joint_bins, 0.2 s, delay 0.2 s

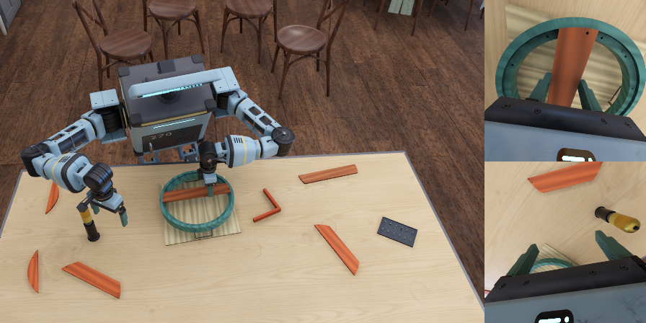R joints 131 56 -83 101 -81 104 -89, 505 -316 245, 0 0 -100, -71 -71 0, 110. L joints 110 30 -86 129 80 -94 1, 361 84 88, 2 -1 -100, 99 -13 2, 52. Torso joints 360. Base. Camera 1538 -233 1495, -65 26 -71, 34 94 3

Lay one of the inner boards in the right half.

128 128 128 128 128 128 128 255 127 127 128 127 128 128 128 96 128 128 128 128
